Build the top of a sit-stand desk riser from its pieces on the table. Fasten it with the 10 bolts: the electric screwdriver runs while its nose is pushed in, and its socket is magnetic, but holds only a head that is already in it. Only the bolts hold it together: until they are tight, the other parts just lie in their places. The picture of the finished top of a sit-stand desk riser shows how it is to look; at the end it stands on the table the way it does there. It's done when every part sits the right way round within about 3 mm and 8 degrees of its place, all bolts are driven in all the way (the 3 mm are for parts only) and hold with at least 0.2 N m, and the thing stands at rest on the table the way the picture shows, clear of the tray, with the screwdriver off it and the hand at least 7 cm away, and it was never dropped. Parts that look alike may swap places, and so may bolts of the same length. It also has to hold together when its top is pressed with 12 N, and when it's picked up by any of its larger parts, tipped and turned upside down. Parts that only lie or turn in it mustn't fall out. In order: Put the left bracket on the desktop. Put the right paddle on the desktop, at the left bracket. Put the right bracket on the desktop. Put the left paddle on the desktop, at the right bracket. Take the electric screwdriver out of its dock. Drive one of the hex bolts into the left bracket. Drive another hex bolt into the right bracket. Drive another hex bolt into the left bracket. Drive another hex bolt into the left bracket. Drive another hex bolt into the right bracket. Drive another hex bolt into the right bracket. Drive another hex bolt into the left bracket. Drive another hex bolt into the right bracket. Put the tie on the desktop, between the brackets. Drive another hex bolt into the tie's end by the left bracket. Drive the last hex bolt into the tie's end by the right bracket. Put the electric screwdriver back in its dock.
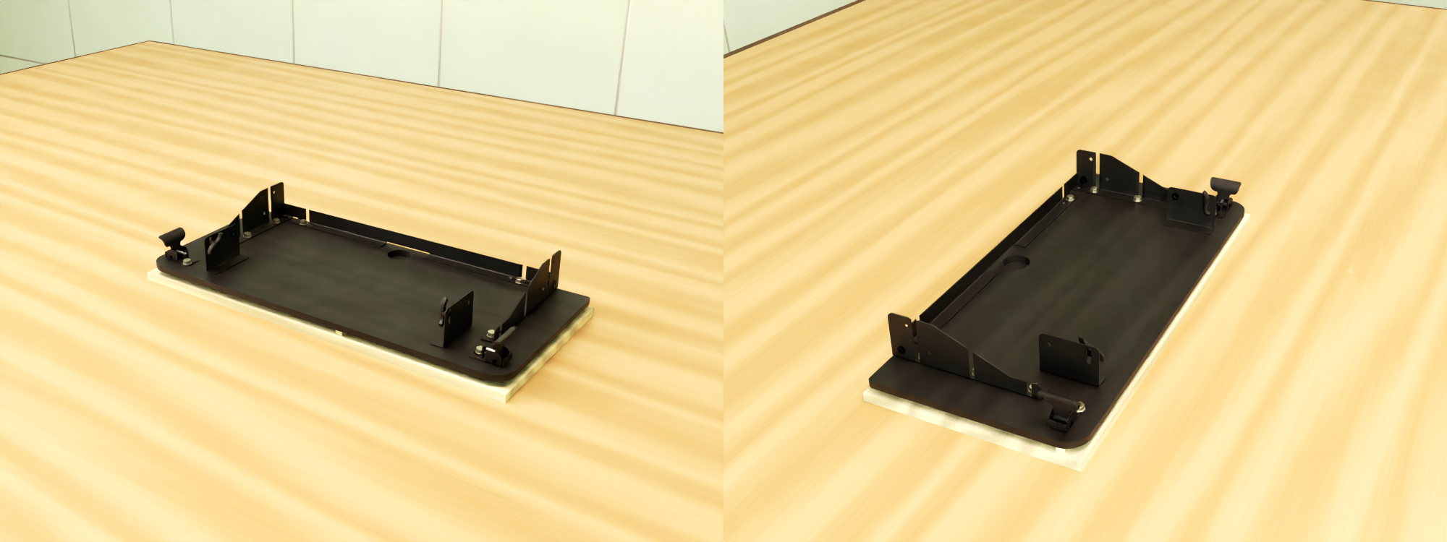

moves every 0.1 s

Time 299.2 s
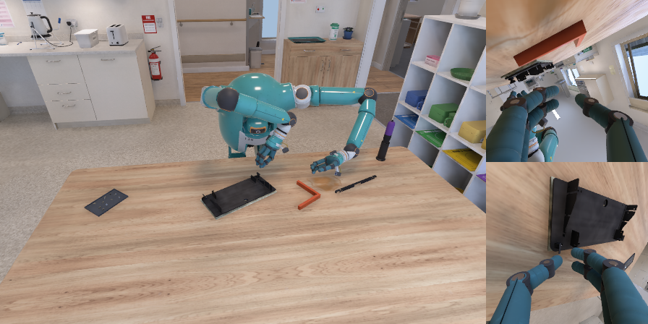C533 R522683530451583473441446440013t500485646i512514647m488514647e486603526 L583680514419506442550454426024t500521645i512480647m488480647e656628599

R501494500
hold
hold
hold
hold
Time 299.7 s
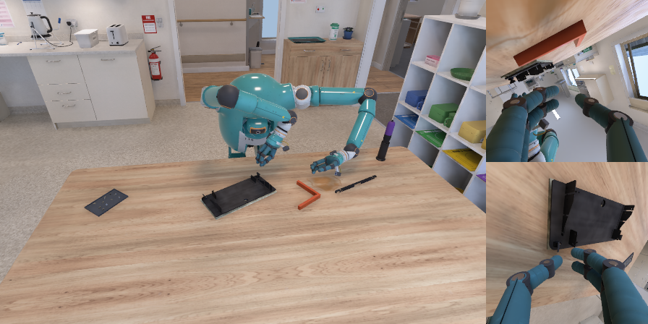C533 R522681530451583473441446440013t500485646i512514647m488514647e486601527 L583680514419506442550454426024t500521645i512480647m488480647e656628599

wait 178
L500499500
L500491500
L501480500501500499500
L507472500507500494500
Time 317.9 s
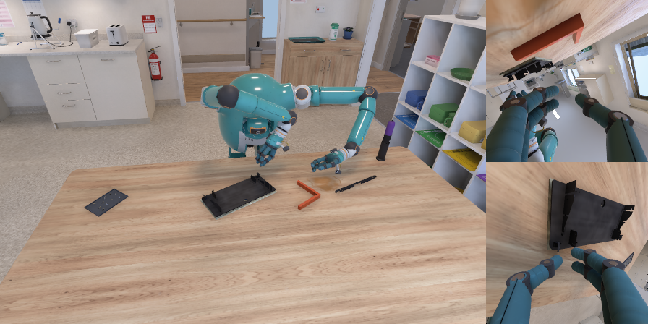C533 R522681530451583473441446440013t500485646i512514647m488514647e486601527 L583676514419507442550455426024t500521645i512480647m488480647e656625600

L514470500513500490500
L518473499515499488500
L518479498514499488500
L518483498514499488500
